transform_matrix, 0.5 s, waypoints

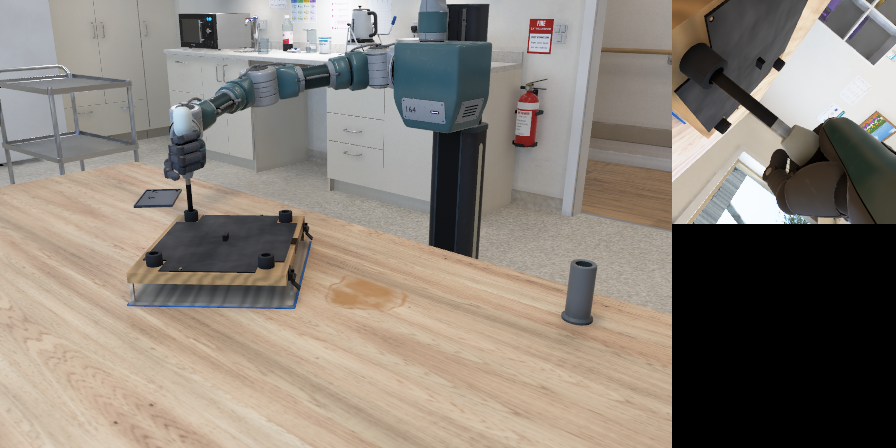R 819 -73 183, 96 26 -10, -28 95 -14, 0, tips 35 64 103, 20 38 67, 6 37 67, -9 33 63, -22 32 59. Base. Camera 1443 988 472, -68 -66 -32, -69 72 -1
matrix: -0.059 -0.276 0.959 0.819 -0.160 0.951 0.264 -0.073 -0.985 -0.137 -0.101 0.183; gripper: 0.000; thumb: 0.035 0.064 0.103; index: 0.020 0.038 0.067; middle: 0.006 0.037 0.067; ring: -0.009 0.033 0.063; little: -0.022 0.032 0.059
base: 0.000 0.000 0.000

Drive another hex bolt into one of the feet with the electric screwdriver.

matrix: -0.062 -0.276 0.959 0.820 -0.162 0.951 0.263 -0.073 -0.985 -0.139 -0.104 0.178; thumb: 0.034 0.065 0.102; index: 0.020 0.046 0.058; middle: 0.005 0.045 0.061; ring: -0.011 0.042 0.055; little: -0.022 0.040 0.049
